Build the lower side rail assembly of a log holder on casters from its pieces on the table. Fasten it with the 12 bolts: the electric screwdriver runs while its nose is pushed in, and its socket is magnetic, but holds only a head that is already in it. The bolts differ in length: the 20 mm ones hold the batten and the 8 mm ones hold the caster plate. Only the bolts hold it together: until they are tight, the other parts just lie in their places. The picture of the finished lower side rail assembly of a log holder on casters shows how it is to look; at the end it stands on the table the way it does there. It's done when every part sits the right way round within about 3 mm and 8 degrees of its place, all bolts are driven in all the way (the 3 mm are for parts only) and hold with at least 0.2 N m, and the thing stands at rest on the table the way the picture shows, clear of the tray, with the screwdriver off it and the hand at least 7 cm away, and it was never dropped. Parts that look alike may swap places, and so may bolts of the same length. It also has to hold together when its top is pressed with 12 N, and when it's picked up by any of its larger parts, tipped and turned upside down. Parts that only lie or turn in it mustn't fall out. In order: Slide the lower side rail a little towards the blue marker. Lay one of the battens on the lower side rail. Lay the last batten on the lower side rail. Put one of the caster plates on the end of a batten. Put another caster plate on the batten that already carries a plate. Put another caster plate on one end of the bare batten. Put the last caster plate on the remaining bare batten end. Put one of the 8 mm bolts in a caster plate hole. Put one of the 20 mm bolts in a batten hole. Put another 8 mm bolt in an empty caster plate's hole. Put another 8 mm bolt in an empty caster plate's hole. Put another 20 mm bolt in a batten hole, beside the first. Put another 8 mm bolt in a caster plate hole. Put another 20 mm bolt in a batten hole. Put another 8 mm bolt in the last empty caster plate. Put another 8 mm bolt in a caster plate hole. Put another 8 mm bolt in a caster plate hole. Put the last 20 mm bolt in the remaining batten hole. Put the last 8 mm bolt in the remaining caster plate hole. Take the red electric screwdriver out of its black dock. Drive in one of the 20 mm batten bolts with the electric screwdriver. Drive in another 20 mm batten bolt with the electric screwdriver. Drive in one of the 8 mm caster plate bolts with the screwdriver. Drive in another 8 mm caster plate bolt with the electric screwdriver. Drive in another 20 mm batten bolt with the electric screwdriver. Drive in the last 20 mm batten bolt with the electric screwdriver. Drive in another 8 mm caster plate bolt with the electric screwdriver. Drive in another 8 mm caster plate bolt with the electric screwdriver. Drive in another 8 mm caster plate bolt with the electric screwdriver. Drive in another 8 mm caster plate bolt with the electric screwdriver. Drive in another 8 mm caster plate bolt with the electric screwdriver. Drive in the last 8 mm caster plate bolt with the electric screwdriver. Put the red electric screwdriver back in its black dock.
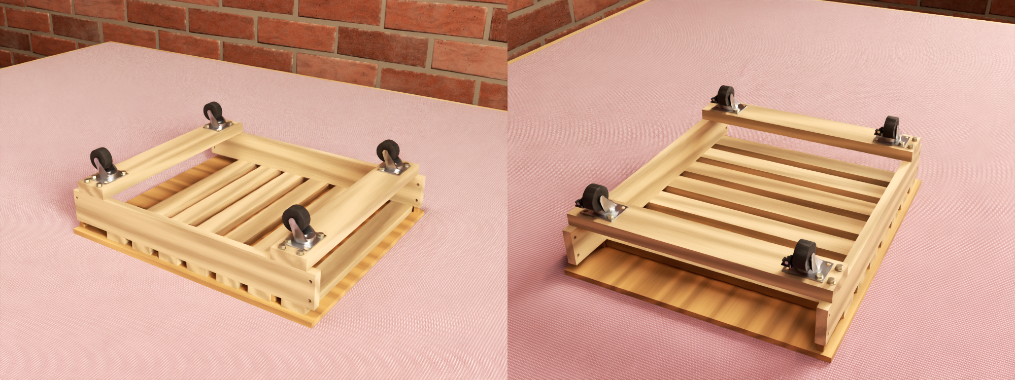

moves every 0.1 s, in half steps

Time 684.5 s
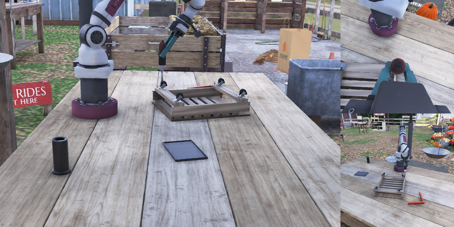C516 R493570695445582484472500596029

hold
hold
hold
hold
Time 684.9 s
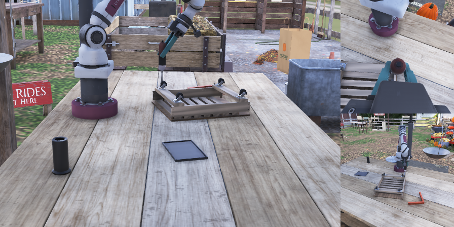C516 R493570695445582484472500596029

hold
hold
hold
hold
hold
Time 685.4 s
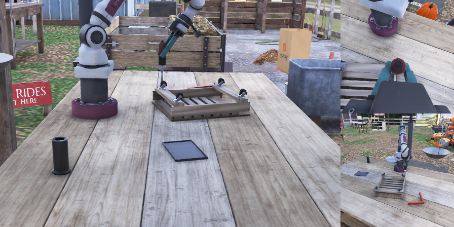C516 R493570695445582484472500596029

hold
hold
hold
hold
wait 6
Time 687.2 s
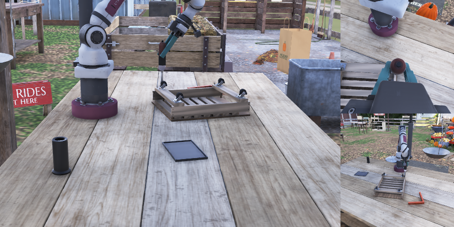C516 R493570695445582484472500596029

hold
hold
hold
hold
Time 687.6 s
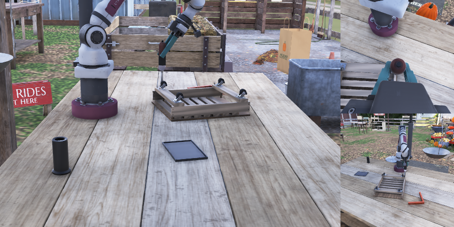C516 R493570695445582484472500596029

hold
hold
hold
hold
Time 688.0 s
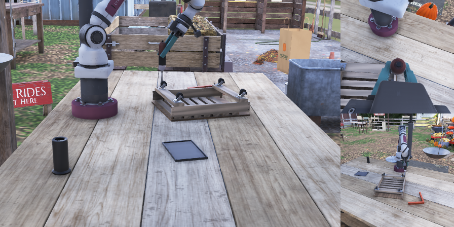C516 R493570695445582484472500596029

hold
hold
hold
hold
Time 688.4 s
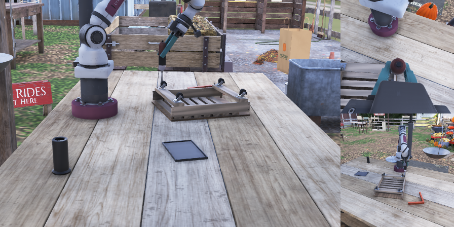C516 R493570695445582484472500596029

R496500498501500498500
R487464491506500487500
R477432484512500479500
R486444488
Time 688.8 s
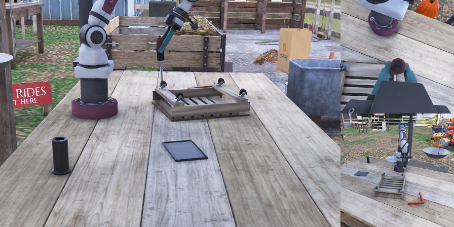C516 R491563693452587489472497596029

R502480496498500504500
R516504499491500513500
R521512499490500515500
R516514499495500511500
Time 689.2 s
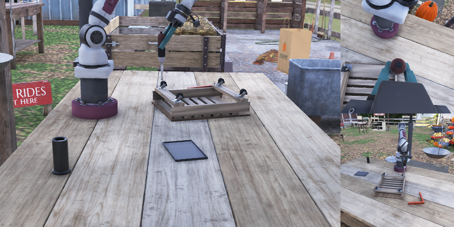C516 R493561692447583485472499596029

R507514499
R503508499
R500502500500500500500
hold
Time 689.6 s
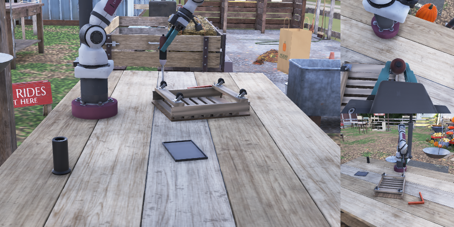C516 R494563692445582485472499596029

hold
hold
hold
hold
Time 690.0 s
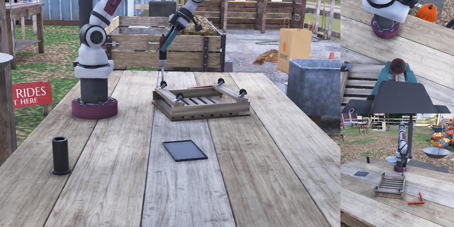C516 R494563692445582485472499596029

hold
hold
hold
hold
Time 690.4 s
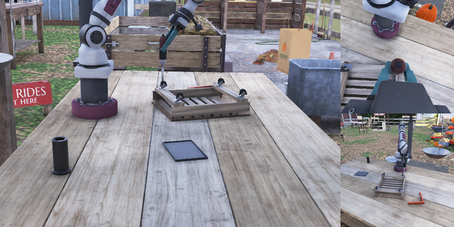C516 R494563692445582485472499596029

hold
hold
hold
hold
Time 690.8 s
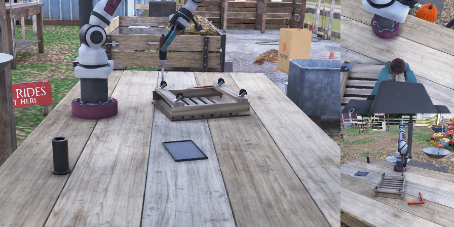C516 R494563692445582485472499596029

hold
hold
hold
hold
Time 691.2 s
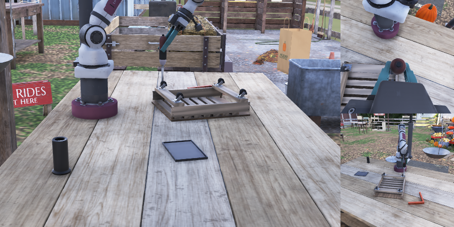C516 R494563692445582485472499596029

hold
hold
hold
hold
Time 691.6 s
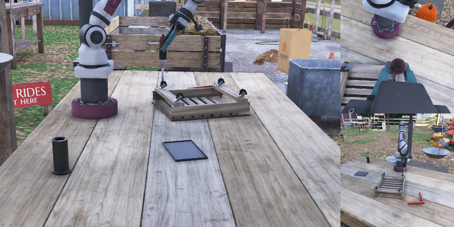C516 R494563692445582485472499596029

hold
hold
hold
hold
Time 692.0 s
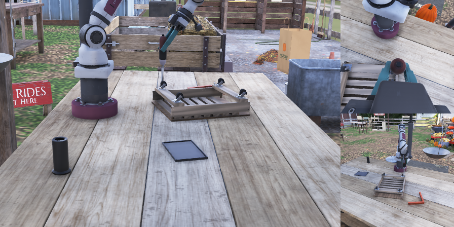C516 R494563692445582485472499596029

hold
hold
hold
hold
